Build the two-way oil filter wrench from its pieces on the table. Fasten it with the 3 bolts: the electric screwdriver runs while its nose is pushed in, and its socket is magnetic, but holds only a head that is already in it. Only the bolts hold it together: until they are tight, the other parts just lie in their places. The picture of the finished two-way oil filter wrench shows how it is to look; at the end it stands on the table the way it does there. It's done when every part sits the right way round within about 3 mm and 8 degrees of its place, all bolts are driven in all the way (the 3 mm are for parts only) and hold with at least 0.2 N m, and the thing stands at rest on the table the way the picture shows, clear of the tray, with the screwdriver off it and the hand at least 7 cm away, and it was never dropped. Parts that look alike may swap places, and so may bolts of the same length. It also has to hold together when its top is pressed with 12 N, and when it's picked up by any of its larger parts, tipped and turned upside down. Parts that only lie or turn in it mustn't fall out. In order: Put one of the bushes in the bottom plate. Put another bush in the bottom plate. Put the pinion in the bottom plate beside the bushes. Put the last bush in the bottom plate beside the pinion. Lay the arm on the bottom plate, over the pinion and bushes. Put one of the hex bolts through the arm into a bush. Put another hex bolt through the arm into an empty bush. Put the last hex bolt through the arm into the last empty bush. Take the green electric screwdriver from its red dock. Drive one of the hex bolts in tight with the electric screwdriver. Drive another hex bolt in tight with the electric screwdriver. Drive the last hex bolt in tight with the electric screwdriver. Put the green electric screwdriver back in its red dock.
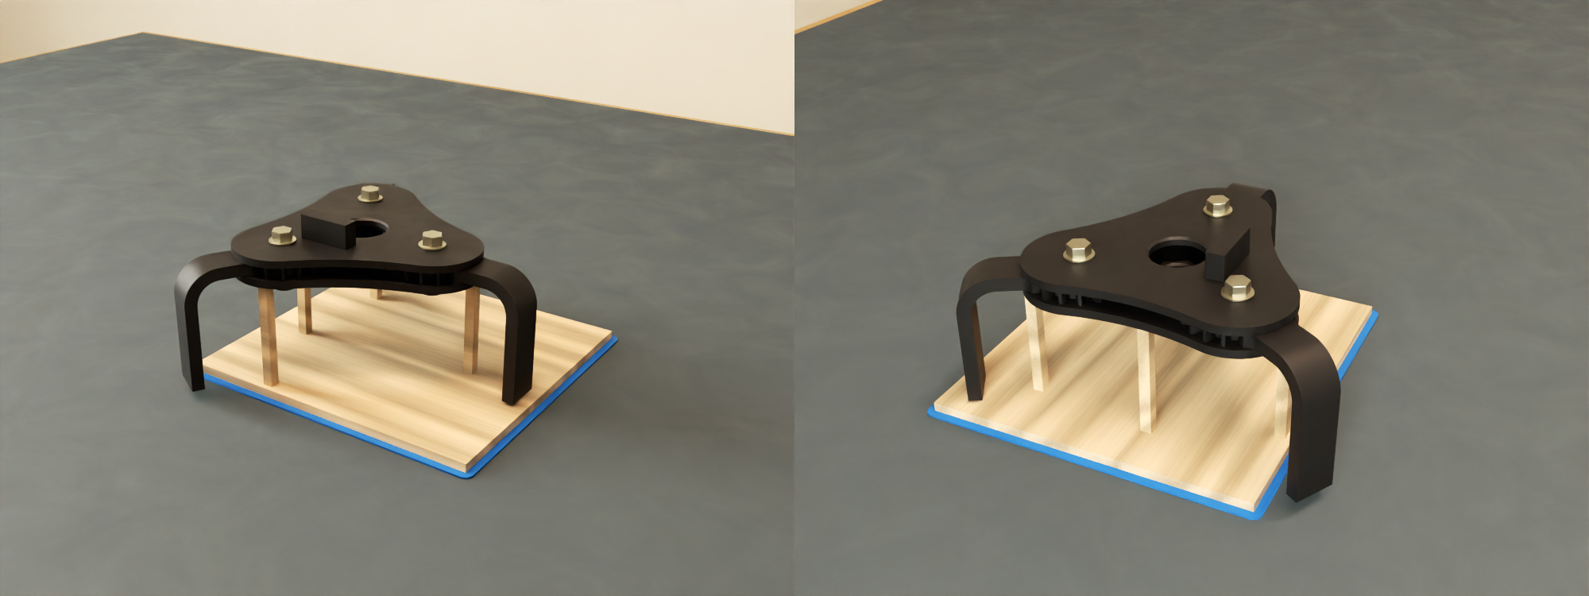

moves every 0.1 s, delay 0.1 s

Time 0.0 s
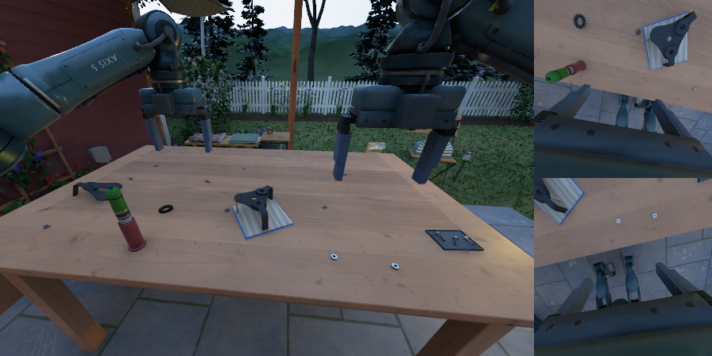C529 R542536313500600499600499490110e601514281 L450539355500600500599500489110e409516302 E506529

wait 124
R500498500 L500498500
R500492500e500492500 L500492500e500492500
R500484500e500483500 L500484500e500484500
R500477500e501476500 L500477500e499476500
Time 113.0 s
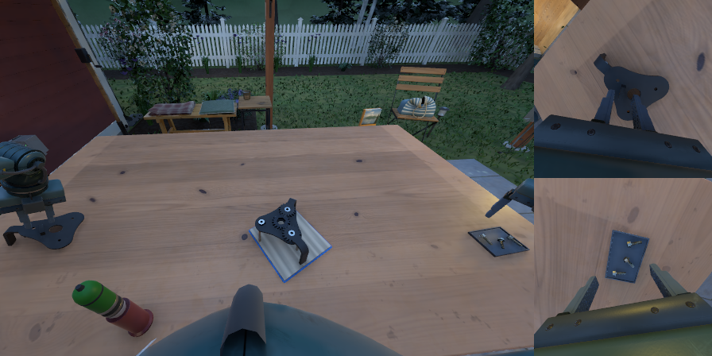C541 R664609322499600500557500418090e630541257 L340612328460591488563536569026e371539264 E495541

L494513497
L495511498
hold
L499502500
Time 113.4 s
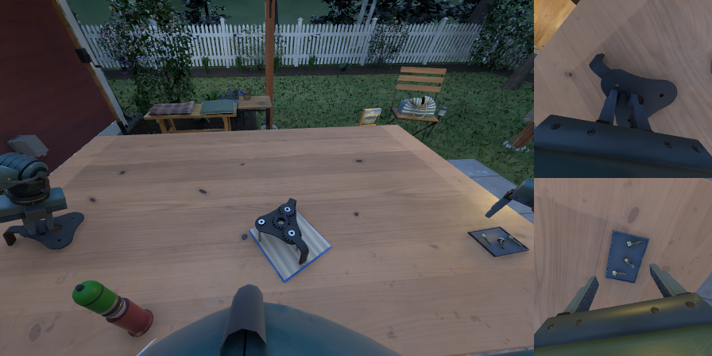C541 R664609322499600500557500418090e630541257 L338616327460591488563536569022e372540264 E495541

L500500500500501500496
L500500500
L500500500500500500500
L500500500500500500482
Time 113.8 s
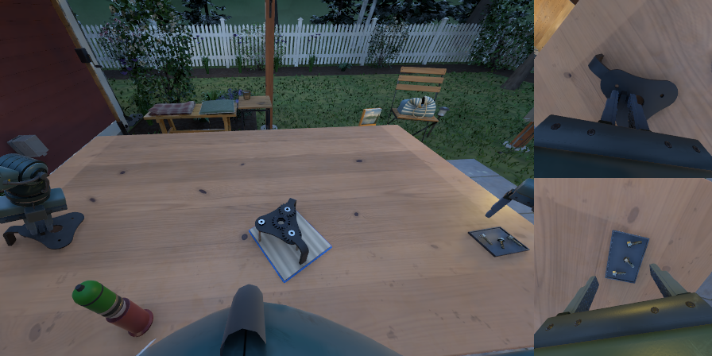C541 R664609322499600500557500418090e630541257 L338617327460591489563536569018e372540264 E495541

hold
hold
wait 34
L500496501
L500487501
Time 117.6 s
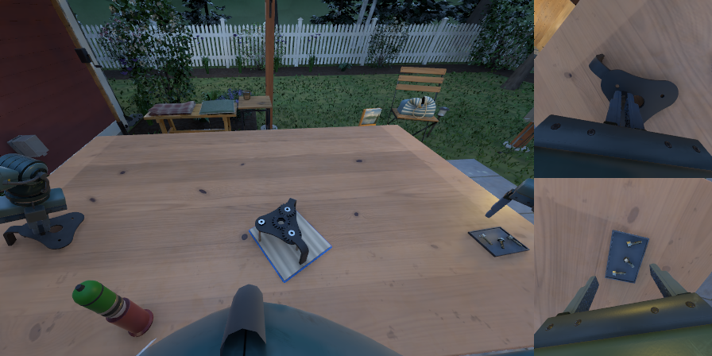C541 R664609322500600500557500418090e630541257 L338617327460591489563536569008e372540264 E495541

L502476501
L509469500501500500500
L520469500501500499500
L535474500500501497500
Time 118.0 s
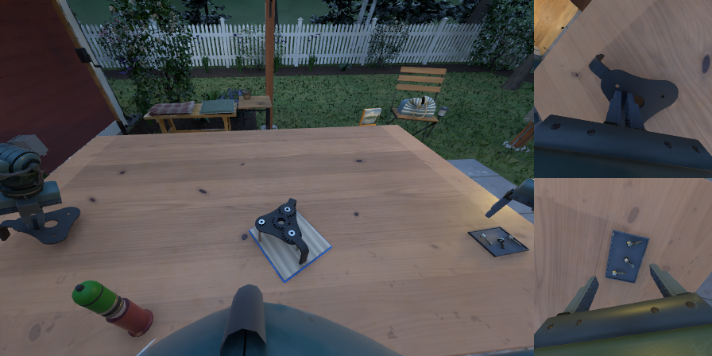C541 R664609322500600500557500418090e630541257 L341607327460591489564536569008e370537261 E495541

L545478500500502496500
L549480500501502496500
L549481499501501496500e501491500
Re500500500 L549483499500501496500
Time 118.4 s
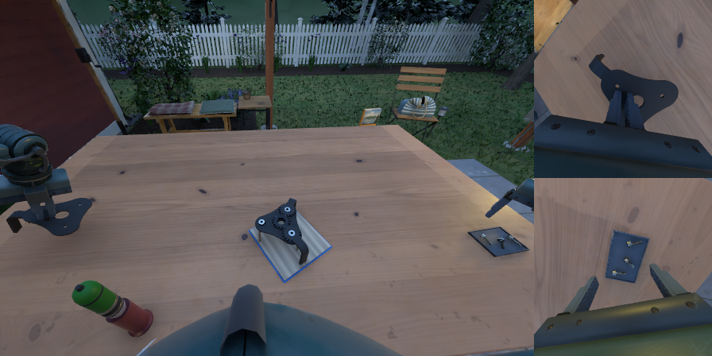C541 R664609322500600500557500418090e630541257 L357599327465593491567532567008e370534259 E495541

L549485499500502496500
L550486500501502495500
L551489499500502495500
L552489500501502496500
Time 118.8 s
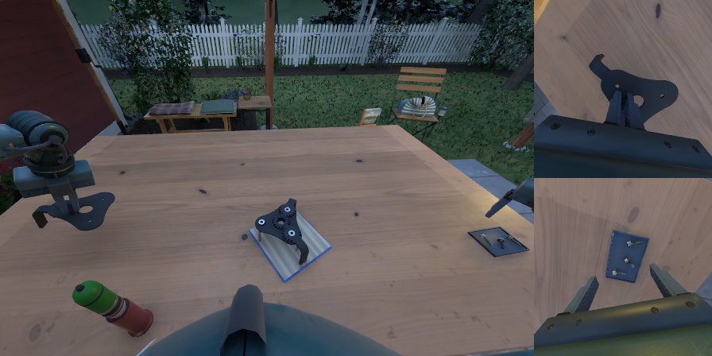C541 R664609322500600500557500418090e630541257 L378593326470595492570528566008e371531260 E495541

L552490500501502496500
L553491500501502495500
L552492499500502496500
L551493499500502496500
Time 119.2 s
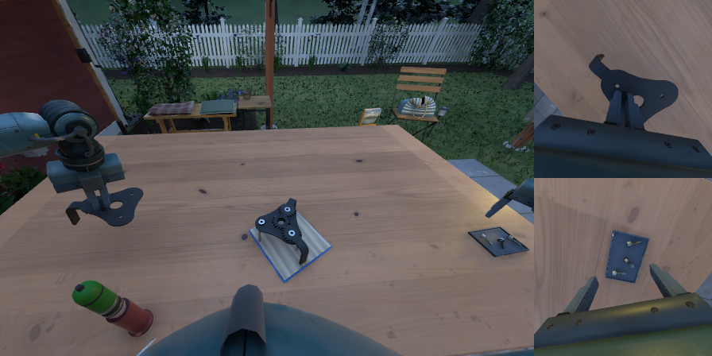C541 R664609322500600500557500418090e630541257 L400589326476597494574522564008e374529266 E495541

L551493499501502496500
L550494499501502496500
L551494499501502495500
L552495500501502495500e520493522
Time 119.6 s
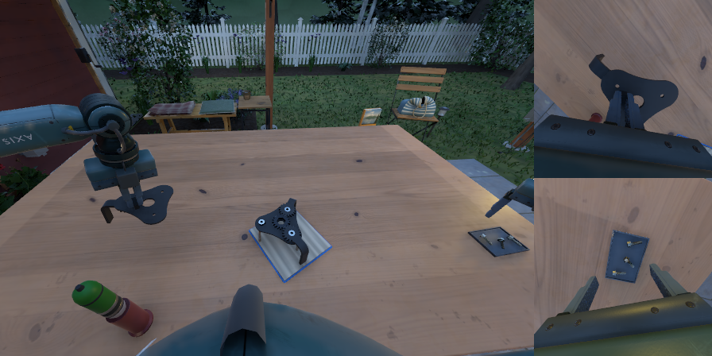C541 R664609322500600500557500418090e630541257 L422587326481598495577518562008e380527275 E495541

L552495500501502496500
L551496499501502496500
L551497499501502496500
L551498499501502496500
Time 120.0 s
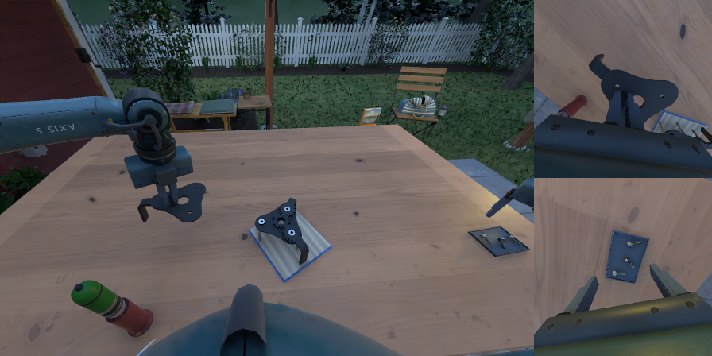C541 R664609322500600500557500418090e630541257 L444585325487599497579512559008e389525285 E495541

L551499500501502496500e529497522
L551501499501502495500
L550504498501502495500
L550507498501502496500
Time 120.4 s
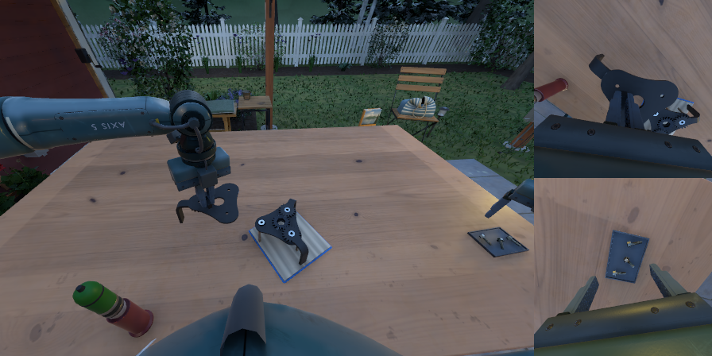C541 R664610322499600500557500418090e630541257 L466586325493600498582507557008e402525294 E495541

L549508500501502496500
L547511500501502496500e533506514
L538514500502501496500
L521518500
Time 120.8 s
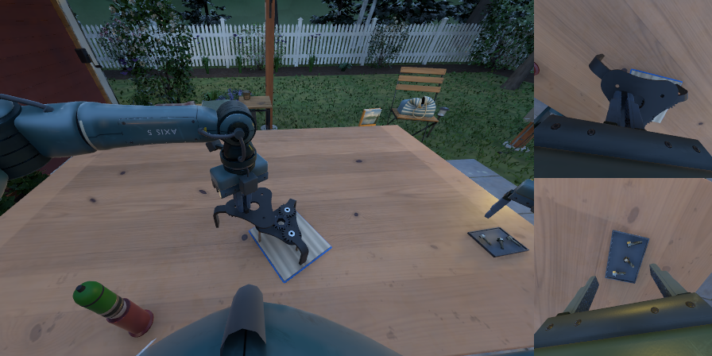C541 R664610322500600500557500418090e630541257 L489591324499600499584501555008e419529303 E495541

L507517501
L500509501
hold
L500498500500501500500
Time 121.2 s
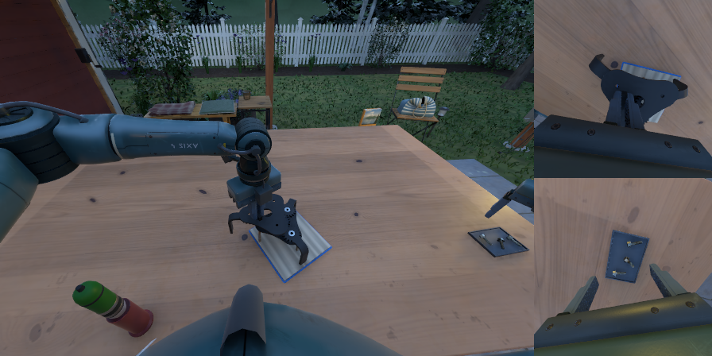C541 R664610322500600500557500418090e630541257 L493597324501600500584499555008e421532303 E495541

hold
hold
hold
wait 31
L502499500500500498500
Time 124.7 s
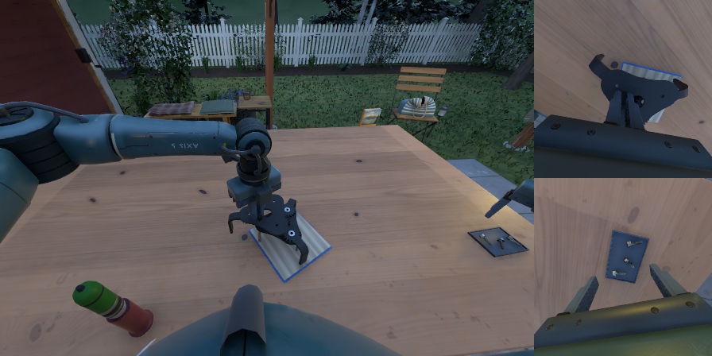C541 R664610322499600500557500418090e630541257 L493597324500600500584499554008e421532304 E495541

L510503500500500493500
L516508501500500489500
L514511501500500490500
L509509501501499493500
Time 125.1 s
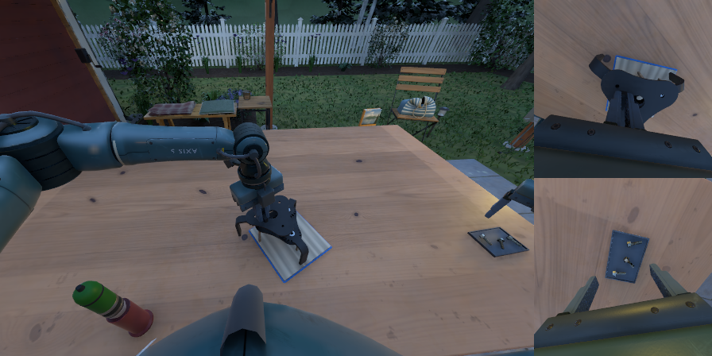C541 R664610322499600500557500418090e630541257 L497600325511599500584491554008e420535303 E495541

L505506500
L502503499500500499500
L500501500
L500500500
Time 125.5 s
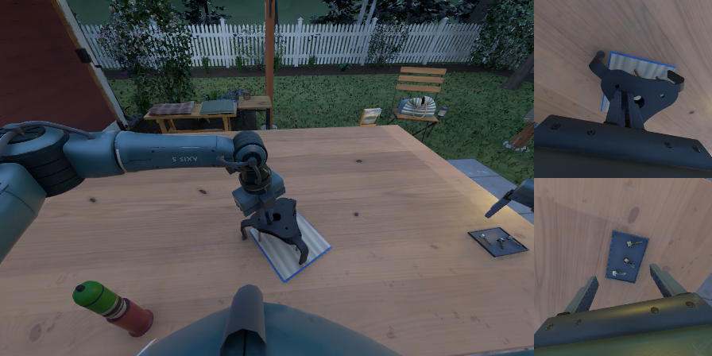C541 R664610322499600500557500418090e630541257 L499603325515599500583487554008e419538303 E495541

L501500500
L502499500
L502499500
L502499500
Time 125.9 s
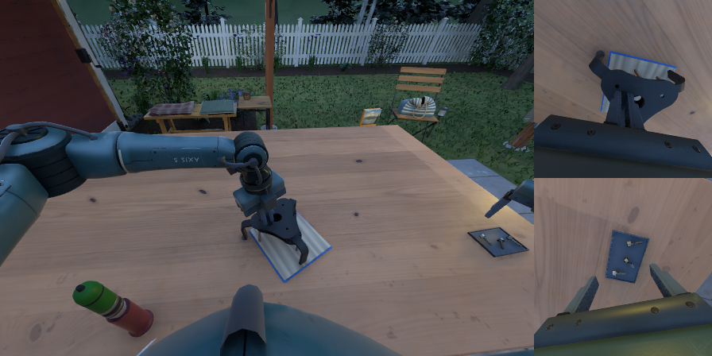C541 R664610322499600500557500418090e630541257 L500603325515599500583487554008e420538304 E495541

L502499500
L503499500
L503500500500500499500
L502500500500500500500
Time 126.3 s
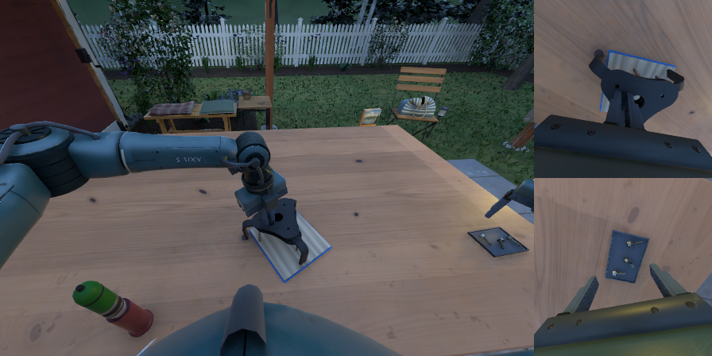C541 R664610322500600500557500418090e630541257 L501604325515599500583487554008e420538304 E495541

L501501500500500504500
L502501500500500508500
L502501500500500510500
L501501500500500509500
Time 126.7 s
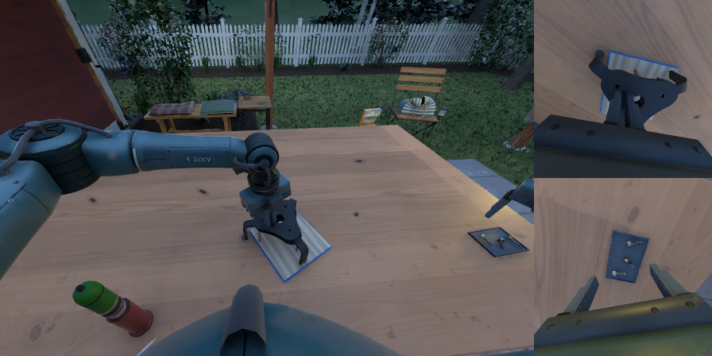C541 R664610322500600500557500418090e630541257 L501605325505600500584496554008e427537305 E495541

L501500500
L501499500500500501500
L501498500
L502498499
